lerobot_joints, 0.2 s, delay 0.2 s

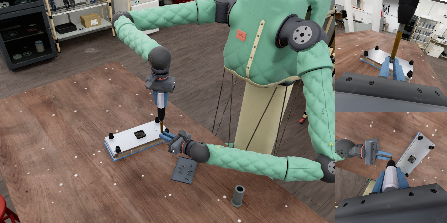R joints 85 31 -84 111 -93 95 -136, 687 1 339, 0 0 -100, 60 -80 0, 29. L joints 31 43 -56 109 -59 27 -73, 685 12 154, 21 -97 -13, -98 -21 0, 12. Torso joints 755. Base. Camera 1261 790 1061, -48 -62 -62, -79 61 0
{"right_j1.pos": 85.4, "right_j2.pos": 30.5, "right_j3.pos": -83.7, "right_j4.pos": 111.1, "right_j5.pos": -92.7, "right_j6.pos": 94.8, "right_j7.pos": -136.4, "right_grip.pos": 27, "left_j1.pos": 31.4, "left_j2.pos": 43.2, "left_j3.pos": -55.6, "left_j4.pos": 108.6, "left_j5.pos": -59.0, "left_j6.pos": 27.0, "left_j7.pos": -73.3, "left_grip.pos": 11, "t1.pos": 755.5, "forward.pos": 0.0, "left.pos": 0.0, "turn_left.pos": 0.0}

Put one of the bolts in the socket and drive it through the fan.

{"right_j1.pos": 85.6, "right_j2.pos": 31.7, "right_j3.pos": -83.7, "right_j4.pos": 111.2, "right_j5.pos": -92.9, "right_j6.pos": 95.0, "right_j7.pos": -137.5, "right_grip.pos": 17, "left_j1.pos": 33.3, "left_j2.pos": 46.4, "left_j3.pos": -57.7, "left_j4.pos": 109.6, "left_j5.pos": -60.8, "left_j6.pos": 27.6, "left_j7.pos": -69.9, "left_grip.pos": 11, "t1.pos": 755.7, "forward.pos": 0.0, "left.pos": 0.0, "turn_left.pos": 0.0}
